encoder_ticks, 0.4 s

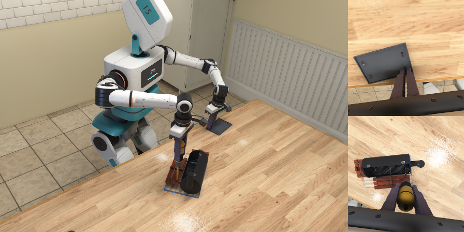R joints 126 51 -123 85 -68 88 28, 500 -346 197, 0 -1 -100, 0 -100 1, 36. L joints 74 35 -80 94 -97 98 41, 442 171 17, -16 4 -99, -30 -96 1, 6. Torso joints 278. Base. Camera 935 -1310 1094, -37 75 -55, 88 48 6
3481,2623,652,3021,1274,3053,2367,36,2885,2445,1138,3113,947,3169,2510,6,278,0,0,2048

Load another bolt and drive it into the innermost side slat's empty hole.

3483,2624,654,3020,1273,3055,2367,26,2883,2445,1137,3113,945,3167,2510,8,278,0,0,2048
